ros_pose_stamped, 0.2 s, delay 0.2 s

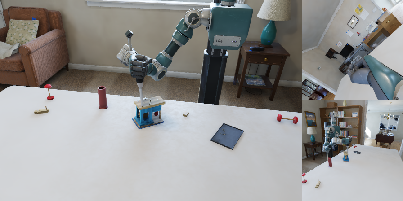R 554 -310 306, 35 93 1, 93 -35 4, 0, tips 36 65 101, 20 41 66, 5 39 66, -10 34 66, -22 30 63. Base. Camera 1397 -197 662, -85 -12 -51, -15 99 1
pose: {position: {x: 0.5542, y: -0.3095, z: 0.3064}, orientation: {x: -0.571, y: -0.412, z: -0.592, w: 0.391}}
gripper: {position: 0.0000}
thumb: {thumb_x: 0.0358, thumb_y: 0.0652, thumb_z: 0.1015}
index: {index_x: 0.0205, index_y: 0.0409, index_z: 0.0657}
middle: {middle_x: 0.0052, middle_y: 0.0392, middle_z: 0.0665}
ring: {ring_x: -0.0095, ring_y: 0.0345, ring_z: 0.0657}
little: {little_x: -0.0216, little_y: 0.0300, little_z: 0.0633}
base: {forward: 0.0000, left: 0.0000, turn_left: 0.000}

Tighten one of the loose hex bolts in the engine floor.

pose: {position: {x: 0.5579, y: -0.2967, z: 0.2996}, orientation: {x: -0.585, y: -0.423, z: -0.578, w: 0.381}}
thumb: {thumb_x: 0.0340, thumb_y: 0.0666, thumb_z: 0.1010}
index: {index_x: 0.0207, index_y: 0.0458, index_z: 0.0556}
middle: {middle_x: 0.0048, middle_y: 0.0442, middle_z: 0.0544}
ring: {ring_x: -0.0103, ring_y: 0.0395, ring_z: 0.0467}
little: {little_x: -0.0220, little_y: 0.0406, little_z: 0.0453}
